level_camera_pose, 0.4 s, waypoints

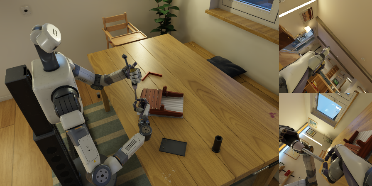R -82 830 954, -66 -20 72, 74 -5 67, 0, tips 18 38 106, 19 57 108, 7 45 63, -10 43 56, -22 42 51. L -106 622 904, -40 -24 -88, -89 33 31, 0, tips 69 -93 80, 22 -49 86, 5 -43 81, -11 -41 78, -29 -44 74. Base. Camera 1037, -4 63 78, 100 7 0
R479708488434480572574495567000t500500500i500500500m500500500r500500500l500500500 L473656476460476412411533531000t500500500i500500500m500500500r500500500l500500500 B500500500

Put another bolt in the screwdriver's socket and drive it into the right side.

R479708488434480572574495567007t500494501i499505500m500499510r500496507l501498508 L473656476461476411411532531000t496498500i500501497m500500495r500499497l500500498
